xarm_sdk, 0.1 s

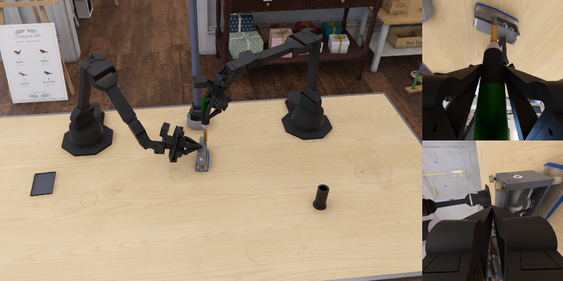R 253 -15 89, -13 96 -26, 2 -26 -97, 0. L 226 13 214, 7 -47 -88, 99 15 0, 31. Camera 1480 -94 1152, -76 8 -64, 10 99 0
right.set_servo_cartesian([253.3, -15.4, 88.8, -105.0, 0.9, 7.6])
right.set_gripper_position(0)
left.set_servo_cartesian([226.3, 13.1, 213.5, -179.9, 28.7, 98.6])
left.set_gripper_position(395)

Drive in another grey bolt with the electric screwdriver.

right.set_servo_cartesian([253.2, -15.5, 88.9, -105.0, 0.9, 7.5])
left.set_servo_cartesian([228.7, 13.8, 213.6, -180.3, 28.7, 98.5])
left.set_gripper_position(329)
